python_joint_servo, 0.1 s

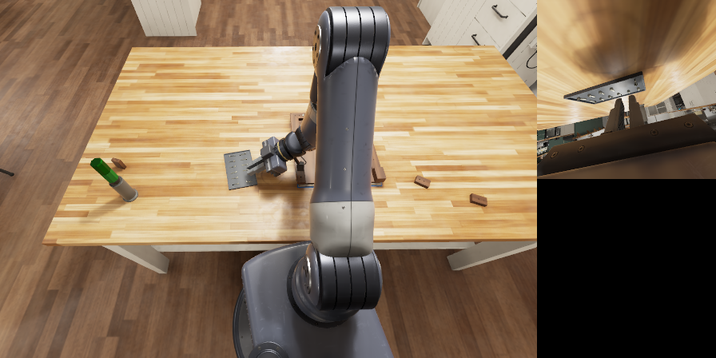R joints 11 54 103 68 57 26, 451 98 804, 8 78 -62, -100 8 -3, 11. Torso joints 471. Base. Camera 8 139 1480, 50 -11 -86, -22 -98 0
arm.servo_j([0.198, 0.940, 1.801, 1.184, 0.990, 0.447])
arm.gripper.move(0.011)
torso.move(0.471)
base.move(0.000, 0.000, 0.000)

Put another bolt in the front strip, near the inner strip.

arm.servo_j([0.194, 0.948, 1.809, 1.202, 0.988, 0.460])
